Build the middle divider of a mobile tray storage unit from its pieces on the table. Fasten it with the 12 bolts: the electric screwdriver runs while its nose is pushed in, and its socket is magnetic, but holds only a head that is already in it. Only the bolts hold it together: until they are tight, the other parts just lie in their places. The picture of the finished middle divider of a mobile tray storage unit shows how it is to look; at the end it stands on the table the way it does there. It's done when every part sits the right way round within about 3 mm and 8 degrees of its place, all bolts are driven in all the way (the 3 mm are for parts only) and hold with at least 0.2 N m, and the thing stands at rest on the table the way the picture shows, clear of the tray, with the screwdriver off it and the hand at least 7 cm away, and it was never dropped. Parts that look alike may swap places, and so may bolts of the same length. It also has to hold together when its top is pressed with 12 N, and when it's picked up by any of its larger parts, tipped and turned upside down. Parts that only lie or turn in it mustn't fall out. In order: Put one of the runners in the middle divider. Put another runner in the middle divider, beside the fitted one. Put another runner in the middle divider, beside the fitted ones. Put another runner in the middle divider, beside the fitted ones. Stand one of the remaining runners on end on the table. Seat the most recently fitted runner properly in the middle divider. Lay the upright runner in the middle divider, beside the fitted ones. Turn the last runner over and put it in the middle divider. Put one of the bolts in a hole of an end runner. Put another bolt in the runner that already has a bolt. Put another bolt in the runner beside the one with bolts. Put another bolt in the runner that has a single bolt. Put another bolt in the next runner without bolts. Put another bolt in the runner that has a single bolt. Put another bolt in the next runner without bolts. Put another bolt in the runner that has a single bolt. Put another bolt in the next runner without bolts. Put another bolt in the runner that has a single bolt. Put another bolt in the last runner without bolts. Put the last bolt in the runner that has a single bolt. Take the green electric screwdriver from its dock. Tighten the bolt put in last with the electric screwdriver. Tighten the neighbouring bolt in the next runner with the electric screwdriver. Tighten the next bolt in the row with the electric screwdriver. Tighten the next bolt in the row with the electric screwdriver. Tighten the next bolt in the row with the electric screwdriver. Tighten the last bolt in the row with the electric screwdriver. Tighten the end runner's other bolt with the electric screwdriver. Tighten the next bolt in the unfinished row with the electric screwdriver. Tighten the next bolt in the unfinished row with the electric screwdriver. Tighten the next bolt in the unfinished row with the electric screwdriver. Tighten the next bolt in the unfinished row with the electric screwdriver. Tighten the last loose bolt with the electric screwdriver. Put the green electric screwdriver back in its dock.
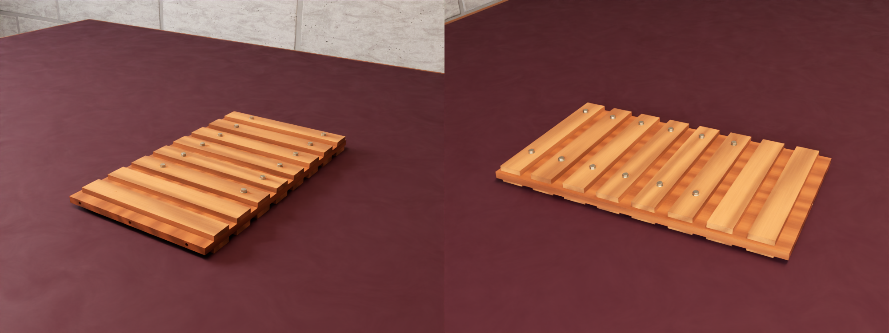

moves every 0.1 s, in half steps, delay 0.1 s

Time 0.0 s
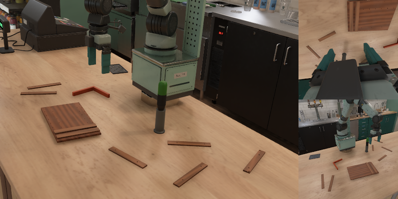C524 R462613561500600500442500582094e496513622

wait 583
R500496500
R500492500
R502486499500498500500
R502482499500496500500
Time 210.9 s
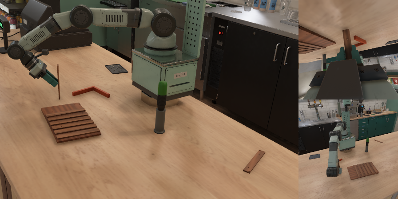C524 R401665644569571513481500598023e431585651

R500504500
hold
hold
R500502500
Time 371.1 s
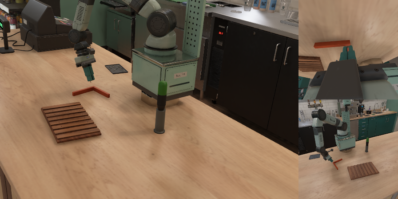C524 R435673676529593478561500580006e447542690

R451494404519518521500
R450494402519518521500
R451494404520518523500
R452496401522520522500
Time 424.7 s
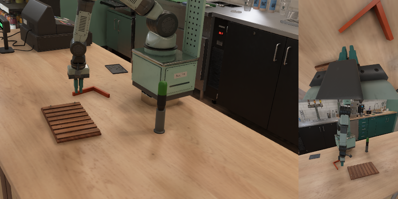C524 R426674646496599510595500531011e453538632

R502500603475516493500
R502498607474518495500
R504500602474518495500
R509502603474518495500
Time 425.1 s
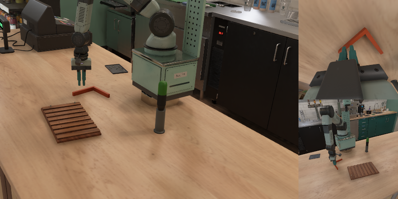C524 R426674668501600492598500519011e447536669

R513504601475518496500
R515502602473520497500
R517500601473520497500
R519496600474518499500
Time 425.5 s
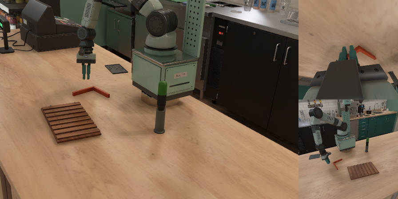C524 R429674689501597474600500506011e454540704

R523494603475518501503e584532620
R525496599473518502500
R529500601473520502500
R527498598473518502496
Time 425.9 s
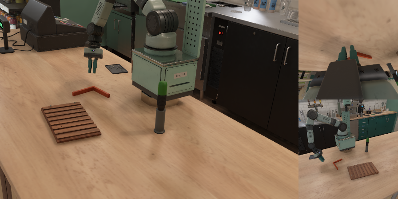C524 R434673709497590456600500493014e471546728

R528496600474518503500
R530498596474518503500
R535500593475518505500
R541500594474518506500
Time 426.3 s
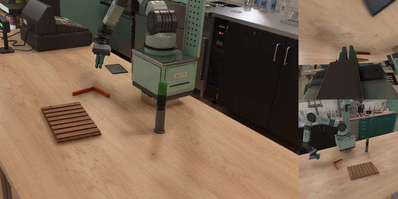C524 R440672729488580441598500480010e486556743

R541498594474518506500
R543500593476518507500
R544502592476518507500
R544506588477516509500
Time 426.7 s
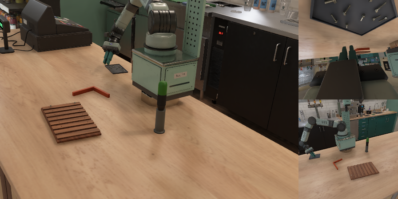C524 R448672749476568431595500468010e498568751

R544510583477516509500e547590521
R537512571482514508500
R528512553487510505500
R517512534492506502500
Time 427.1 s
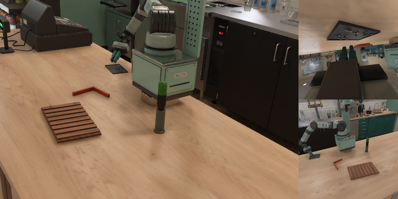C524 R457674765465556425591500458010e507585756

R508510518497504502500
R502506508498502501500
hold
hold
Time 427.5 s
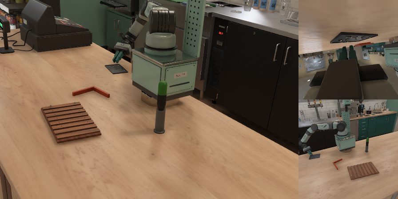C524 R459675768463553424590500456010e509592756

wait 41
R499502498
R496502493
R491504484
R488506475
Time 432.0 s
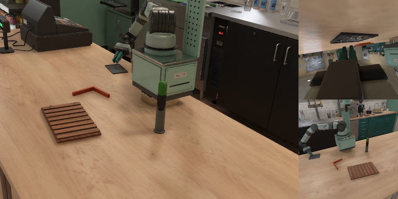C524 R458676768463553424590500456010e508592756

R485508467500498500500
R484510465
R484510468
R488512475
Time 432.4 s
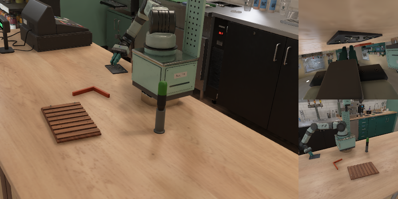C524 R455677762463553424590500457010e507589756

R491512480
R496512489
R498512497
R499510498
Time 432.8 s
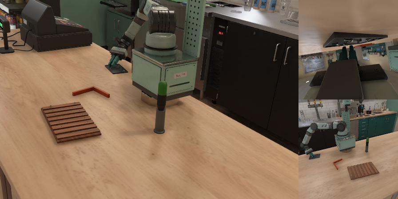C524 R453680758463553424590500457010e507589756

R500508500
R500504500
hold
hold
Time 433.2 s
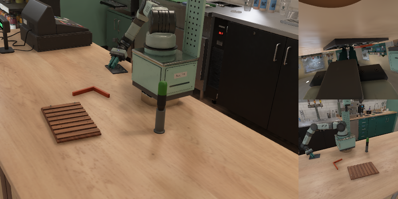C524 R453681757463553424590500457010e506590756

R500502500500500500490
hold
hold
hold
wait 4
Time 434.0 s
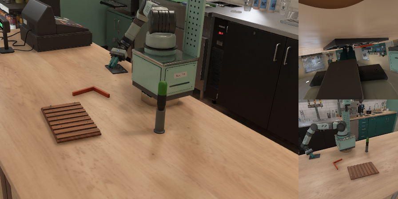C524 R453681757463553424590500457006e506591756

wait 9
R500500500
R500494500
R498486497
R497478490502498499500
R493474476506496499500
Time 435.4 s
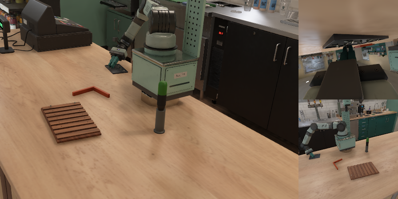C524 R453679757463553424590500457006e506589756

R488472456511492496500e497436495
R483474436515488494500
R481482419518486492500
R479488404523484491500
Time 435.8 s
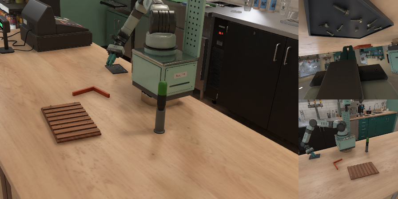C524 R450674747470561426593500462006e505577755

R477492400523484491500
R474494399524484493500
R472496400525484492500
R473496402525482492500
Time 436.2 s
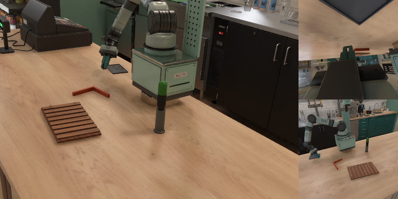C524 R445673726481574435596500473006e496561749

R474496404525482495500
R476498403525484495500
R474500399526484497500
R473500402526484497500
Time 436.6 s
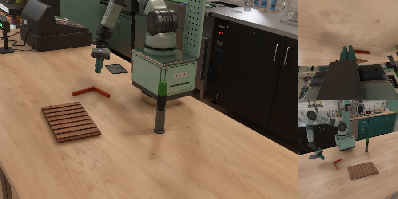C524 R440673706492585448599500485006e481550738

R473500402524482498500
R474500404524484498500
R473502402525484499500
R471500403526484501500
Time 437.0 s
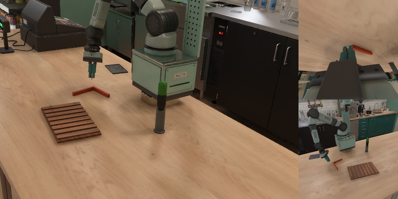C524 R435673686499593463600500497006e464542719

R471500403526482501500
R471500403526484501500
R469498400526484501500
R469498400527484503500
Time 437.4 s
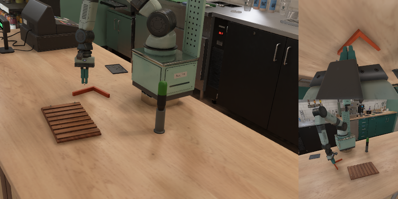C524 R429673666502598481600500508006e450537690

R469496403525482504500
R468494401524482505500
R467492396525482507500
R468492398526484505500e542516334
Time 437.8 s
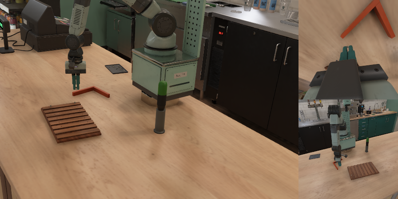C524 R422672646500600499598500520006e448536652

R468492398525484507500
R469492400526484508500
R470490401524482509500
R470490401524482509500
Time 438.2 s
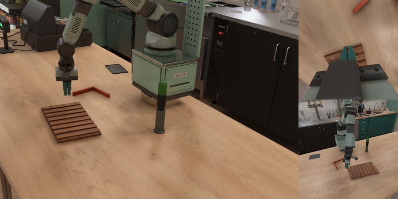C524 R416670625495599516595500531006e458541621

R467492404524484509500
R468498412521486509500
R476504431517488509500
R483508452511490507500
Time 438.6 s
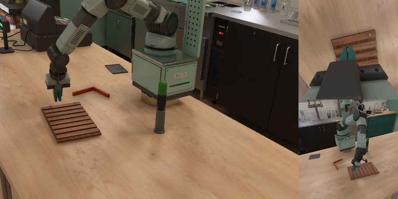C524 R409669607486594530591500541006e469551601

R489508469507494505500
R493508488
hold
hold
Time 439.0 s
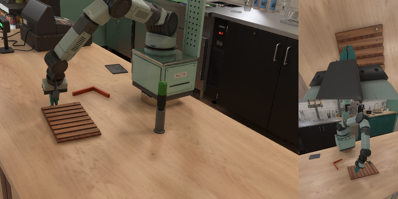C524 R407671601483592534589500545006e472557595

hold
R500500500
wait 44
R500504500
R500508500
R497516499
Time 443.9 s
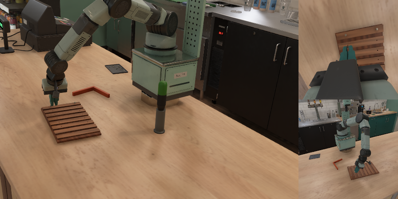C524 R407671601483592534589500545006e472557595

R497520499
R497524499
R499524498
R499522498
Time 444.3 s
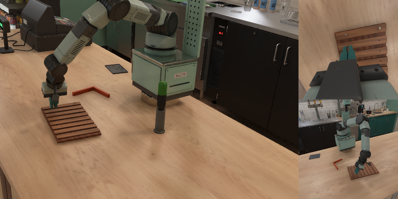C524 R407675601483592534589500545006e471561594

R499518498
R498512501
R500508500
R500504500
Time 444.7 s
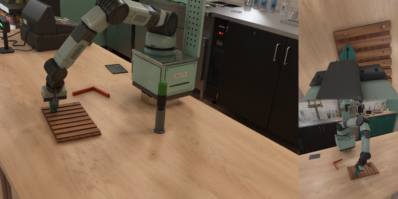C524 R407679601483592534589500545006e470564594

R500504500
hold
hold
hold
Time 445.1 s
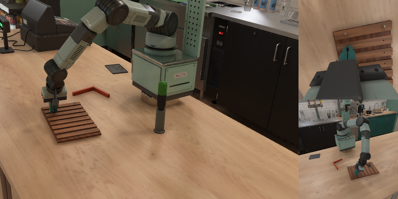C524 R407679601483592534589500545006e470564594

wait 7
R500502500500500500514
R500502500500500500505
hold
hold
hold
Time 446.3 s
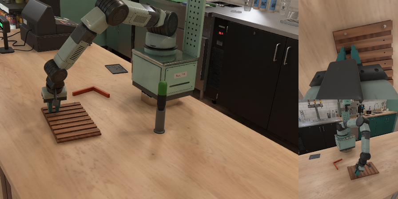C524 R407680601483592534589500545020e470564594

hold
hold
hold
hold
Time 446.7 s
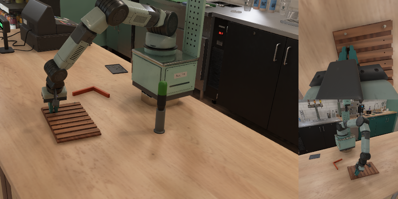C524 R407680601483592534589500545011e470564594

hold
hold
hold
hold
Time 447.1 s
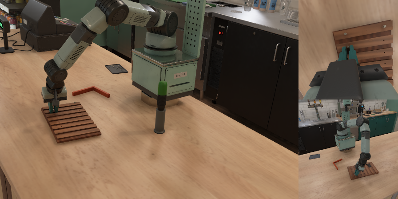C524 R407680601483592534589500545011e470564594

hold
hold
hold
hold
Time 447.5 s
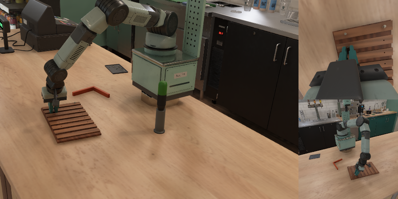C524 R407680601483592534589500545011e470564594

hold
hold
hold
hold
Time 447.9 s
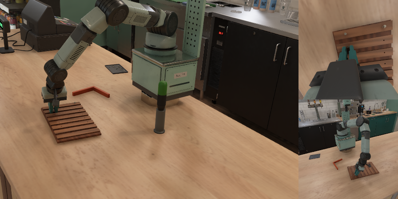C524 R407680601483592534589500545011e470564594

hold
hold
hold
hold
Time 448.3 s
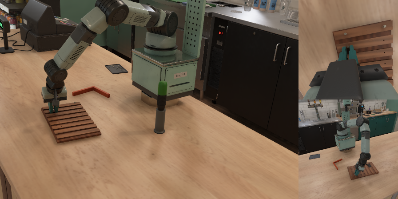C524 R407680601483592534589500545011e470564594

hold
hold
hold
hold
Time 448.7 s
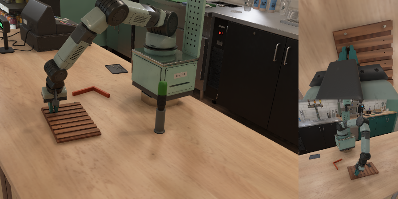C524 R407680601483592534589500545011e470564594

hold
hold
hold
hold
